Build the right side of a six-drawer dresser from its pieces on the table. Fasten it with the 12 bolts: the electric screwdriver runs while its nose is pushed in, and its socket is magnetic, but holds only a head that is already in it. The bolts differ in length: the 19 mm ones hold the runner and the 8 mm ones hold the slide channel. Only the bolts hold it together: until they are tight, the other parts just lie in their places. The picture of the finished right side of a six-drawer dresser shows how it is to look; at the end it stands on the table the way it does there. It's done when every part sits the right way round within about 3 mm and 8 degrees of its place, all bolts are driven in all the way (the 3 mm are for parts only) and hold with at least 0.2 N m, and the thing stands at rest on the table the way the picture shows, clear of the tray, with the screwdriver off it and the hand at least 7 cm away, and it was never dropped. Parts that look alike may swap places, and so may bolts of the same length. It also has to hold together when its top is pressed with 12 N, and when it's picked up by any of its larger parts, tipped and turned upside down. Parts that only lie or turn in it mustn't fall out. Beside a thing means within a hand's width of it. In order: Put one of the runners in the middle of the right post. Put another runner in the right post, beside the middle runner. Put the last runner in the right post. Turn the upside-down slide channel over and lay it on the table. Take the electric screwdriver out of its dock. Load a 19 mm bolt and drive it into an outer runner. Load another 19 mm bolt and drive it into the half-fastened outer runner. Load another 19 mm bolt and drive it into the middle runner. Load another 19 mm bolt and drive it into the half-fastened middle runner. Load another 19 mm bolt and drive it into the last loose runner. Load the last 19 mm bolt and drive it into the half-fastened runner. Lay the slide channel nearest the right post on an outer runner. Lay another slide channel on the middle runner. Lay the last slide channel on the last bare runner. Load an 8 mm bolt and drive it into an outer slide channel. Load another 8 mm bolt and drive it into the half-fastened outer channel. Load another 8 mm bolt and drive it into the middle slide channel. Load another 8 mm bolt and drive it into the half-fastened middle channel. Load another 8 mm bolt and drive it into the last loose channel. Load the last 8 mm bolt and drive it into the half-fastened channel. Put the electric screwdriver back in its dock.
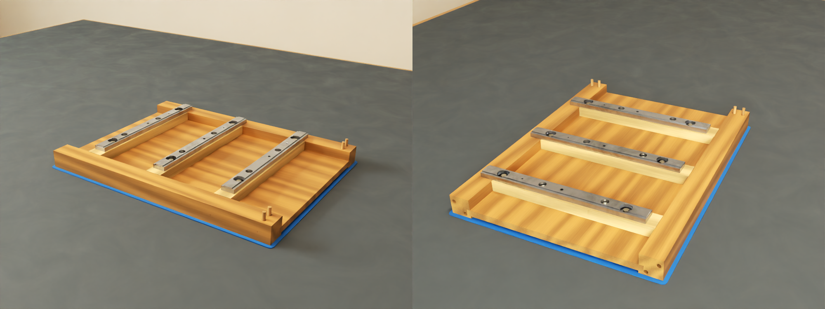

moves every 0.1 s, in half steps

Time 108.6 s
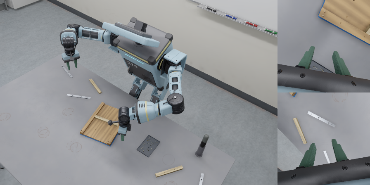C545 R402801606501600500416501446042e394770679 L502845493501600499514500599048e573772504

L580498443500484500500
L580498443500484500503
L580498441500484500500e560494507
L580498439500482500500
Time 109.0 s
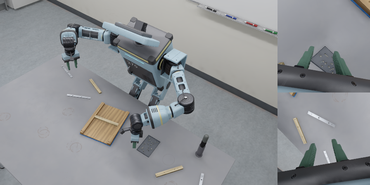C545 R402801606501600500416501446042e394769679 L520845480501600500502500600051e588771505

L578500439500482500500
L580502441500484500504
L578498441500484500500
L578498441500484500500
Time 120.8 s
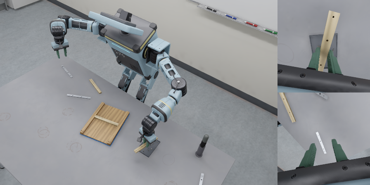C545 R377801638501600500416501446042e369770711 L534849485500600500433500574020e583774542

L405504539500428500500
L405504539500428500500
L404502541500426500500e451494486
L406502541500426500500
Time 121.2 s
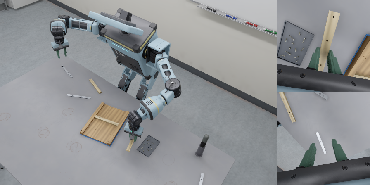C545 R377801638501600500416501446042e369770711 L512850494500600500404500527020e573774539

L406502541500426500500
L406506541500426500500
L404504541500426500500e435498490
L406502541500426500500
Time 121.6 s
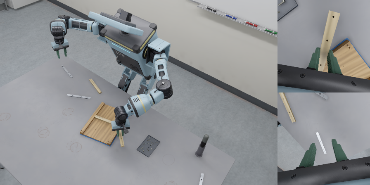C545 R377801638501600500416501446042e369770711 L491851503500600501404501471020e559774536

L406500541500426502500
L405500539500426502500
L409504539500428500500
L411502539500430500500
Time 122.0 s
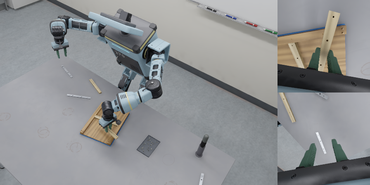C545 R377801638501600500416501446042e369771711 L471851512500600500434500425020e543775536

L417502534500436500500
L439502525500452500500
L462502515500470500500
L483500508500486502500
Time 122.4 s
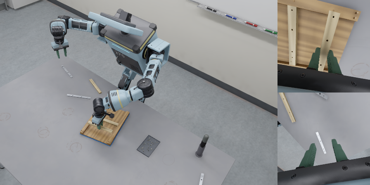C545 R377801638501600500416501446042e369771711 L458852517500600500461500408020e530776539

hold
hold
L500500498500500500500
hold
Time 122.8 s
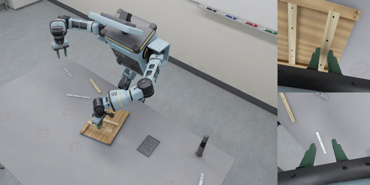C545 R377801638501600500416501446042e369771711 L458852517499600500461500408020e530776539

hold
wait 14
L500512502502500502500e500500502
L498534504503500508500
L496540503503500510500
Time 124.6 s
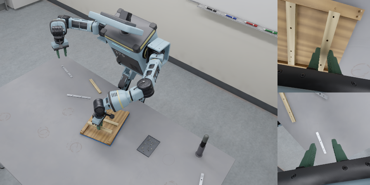C545 R377801638501600500416501446042e369770711 L458855517497600501461500408020e530777539

L498532502
L498514498
L504506499
L506502497
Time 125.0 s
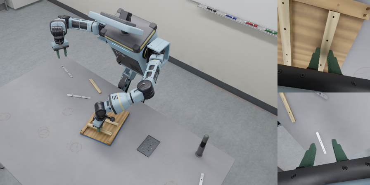C545 R377801638501600500416501446042e369770711 L458860517494600502461500408020e531780539

hold
L502502498500500498500
L502504498499500494500
L504506499497500492500
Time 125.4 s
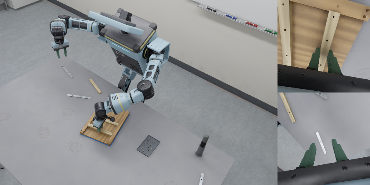C545 R377801638501600500416501446042e369770711 L458860517496600502461500408020e530780539

L502506498497500494500
L502506498497500494500
L500508500
L500510500
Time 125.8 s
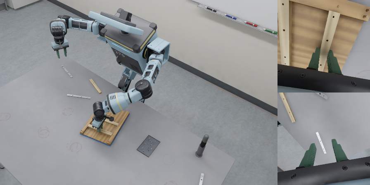C545 R377801638501600500416501446042e369770711 L458861517500600500462500408020e528780540

L500510500
L500506498
L500504498
hold
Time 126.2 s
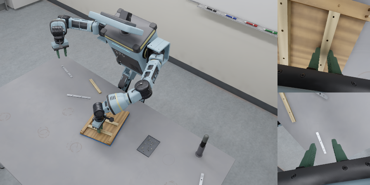C545 R377801638501600500416501446042e369770711 L458862517500600500462500408020e527781540

L500506498
L502506500
L502506502
hold
hold
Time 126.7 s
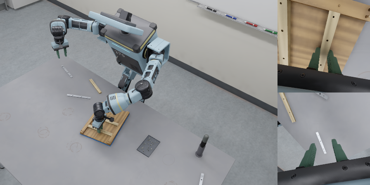C545 R377801638501600500416501446042e369770711 L458863517500600500462500408020e528781540

L500504500
hold
hold
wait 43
L500504500500500500520
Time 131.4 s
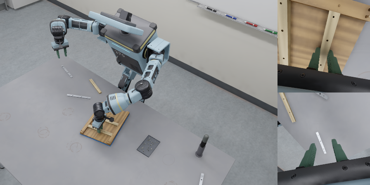C545 R377801638501600500416501446042e369770711 L458863517500600500462500408020e528781540

hold
L500502500
hold
L500492500
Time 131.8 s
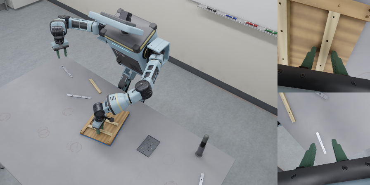C545 R377801638501600500416501446042e369770711 L459863517500600500462500408040e528781540

L500480500
L500462500
L500440500
L500430500
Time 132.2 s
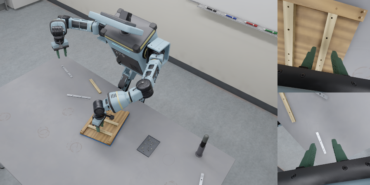C545 R377801638501600500416501446042e369770711 L459855517500600500462500408040e529777539

L500442500
L500464500
L500484500
hold
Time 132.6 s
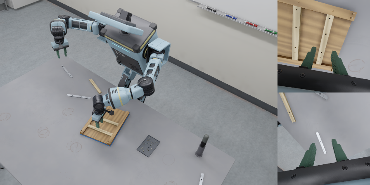C545 R377801638501600500416501446042e369770711 L459846517500600500462500408040e531772539

hold
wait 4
B499501500
B497504500
B495509500
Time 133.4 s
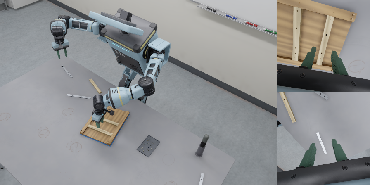C545 R378801638501600500416501446042e370770711 L460846517500600500462500408040e532773539

B492514500
B489518500
B487521500
B485525500
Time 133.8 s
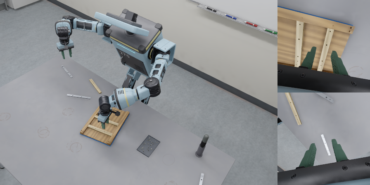C545 R388801637501600500416501446042e379770710 L470846516500600500462500408040e540773538

B482528500
B481531500
B480534500
B478535500
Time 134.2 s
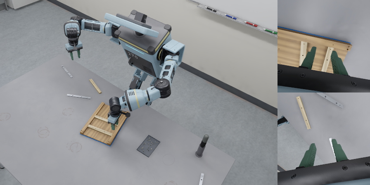C545 R405801635501600500416501446042e394770708 L486846514500600500462500408040e556773536

B477536501
B477536501
B478536500
B478536500
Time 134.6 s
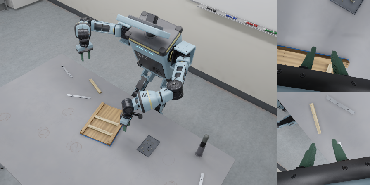C545 R424801633501600500416501446042e413770706 L506846512500600500462500408040e575773534

B479535500
B480533500
B481531500
B482528500
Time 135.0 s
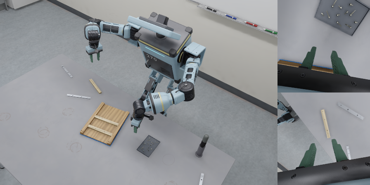C545 R441801631501600500416501446042e431770704 L523846510500600500462500408040e593773532

B485525500
B487521500
B489517500
B492513500
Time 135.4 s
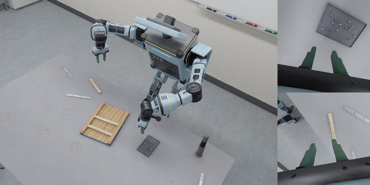C545 R451801630501600500416501446042e442770703 L533846509500600500462500408040e604773531

B495509500
hold
hold
hold
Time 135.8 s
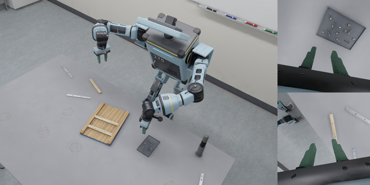C545 R453801630501600500416501446042e445770703 L534846509500600500462500408040e607773531

hold
hold
hold
hold
hold
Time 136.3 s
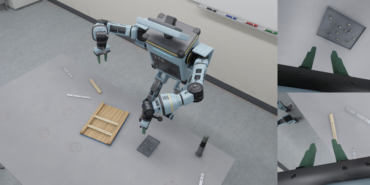C545 R453801630501600500416501446042e444770703 L534846509500600500462500408040e607773531

hold
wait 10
R500500500500500500505
R496510500
R492524497
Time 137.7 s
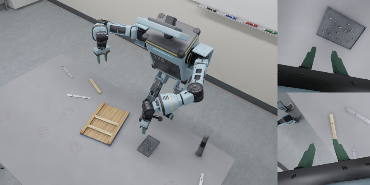C545 R452802630501600500416501446047e445770703 L534846509500600500462500408040e607773531

R487546494
R481566494500500500504
R477578491
R475584489500498500504
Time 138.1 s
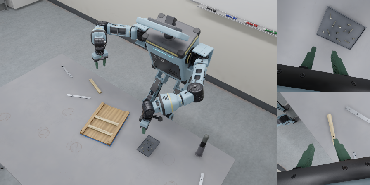C545 R448815628501600500416501446051e445775704 L534846509500600500462500408040e607773531

R473588489
R473588491498500500504
R475582491
R477576491500500502500e501516492
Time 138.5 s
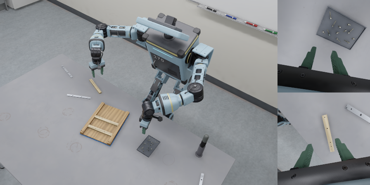C545 R443834626502600500416501446059e445781703 L534846509500600500462500408040e607773531

R481558492
R487538494
R494522499
R498506500498500500504
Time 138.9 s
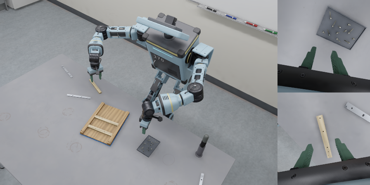C545 R439844625501600500416501446059e445783701 L534846509500600500462500408040e607772531

hold
hold
R500500500500500500497
hold
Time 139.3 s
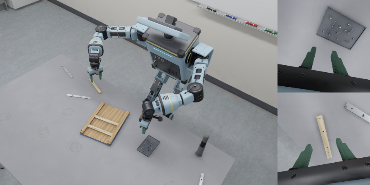C545 R439844625501600500416501446063e445783702 L534846509500600500462500408040e607772531

hold
hold
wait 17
R498508504500500500493
R492528513
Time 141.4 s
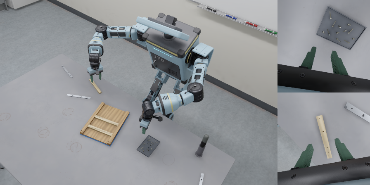C545 R439845625501600500416501446053e445783702 L534846509500600500462500408040e607772531

R488550519500500500491
R483568522
R486574518
R495562509
